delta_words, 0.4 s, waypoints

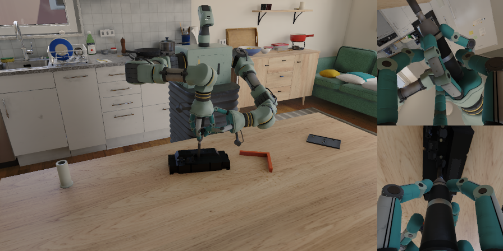R 44 472 967, -5 100 3, 25 -2 97, 24, tips 0 -21 145, 17 9 145, -17 9 145. L 71 436 979, -99 6 -16, 16 4 -99, 54, tips 0 35 147, 30 -18 147, -31 -17 147. Base. Camera 625, 0 41 91, 100 1 0

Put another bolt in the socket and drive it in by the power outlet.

R right 4 near 4 tipaway 2 tipleft 3 close 15t500522489i475484482m524483482 L right 70 away 10 open 1t500500500i500500500m500500500 B500500500
